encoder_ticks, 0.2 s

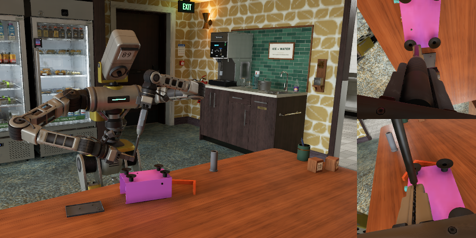R joints 59 60 -84 116 -47 27 -76, 376 -52 943, 9 93 -37, 100 -8 4, 2. L joints 100 25 -76 106 -75 90 147, 375 1 1099, 1 -26 -97, 89 -44 13, 32. Torso joints 418. Base. Camera 1692 -629 1411, -83 52 -20, 53 85 2
2717,2735,1091,3371,1512,2357,1180,2,3183,2328,1184,3251,1192,3068,3719,32,418,0,0,2048

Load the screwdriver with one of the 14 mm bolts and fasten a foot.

2717,2735,1093,3372,1514,2357,1178,0,3183,2324,1182,3246,1190,3068,3718,22,418,0,0,2048
